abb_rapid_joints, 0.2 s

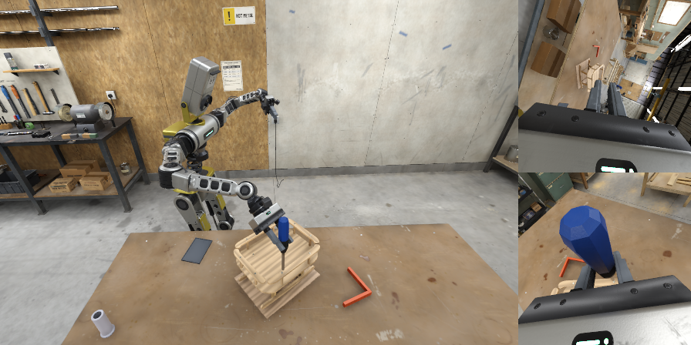R joints 104 62 -110 67 -118 44 -131, 638 -557 350, 70 -38 -60, -47 -88 0, 32. L joints 84 96 -61 120 -49 51 -119, 411 275 490, 59 -69 -42, 27 -32 91, 13. Torso joints 470. Base. Camera 739 -1111 944, -26 82 -51, 96 28 -4
T_ROB_R: MoveAbsJ [103.7,62.0,-109.5,66.8,-118.4,43.9,-130.8], vmax, fine, tool0;
T_ROB_R: g_MoveTo 31.8;
T_ROB_L: MoveAbsJ [84.4,95.8,-60.6,119.6,-49.4,50.8,-119.1], vmax, fine, tool0;
T_ROB_L: g_MoveTo 13.0;
Set_torso [469.8];
Set_base [0.0,0.0,0.0];

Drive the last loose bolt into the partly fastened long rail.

T_ROB_R: MoveAbsJ [103.9,62.2,-109.5,67.1,-118.6,44.1,-130.7], vmax, fine, tool0;
T_ROB_R: g_MoveTo 21.9;
T_ROB_L: MoveAbsJ [84.4,96.0,-60.7,119.6,-49.2,50.8,-119.3], vmax, fine, tool0;
